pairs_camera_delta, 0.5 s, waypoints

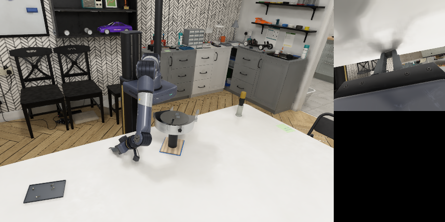R -280 204 1219, -73 31 61, -49 39 -78, 18. Base. Camera 776, 5 -88 -46

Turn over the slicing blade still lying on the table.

position x=+3 y=-27 z=-16 rotation rx=-7.4 ry=+6.3 rz=-16.2 grip=-3
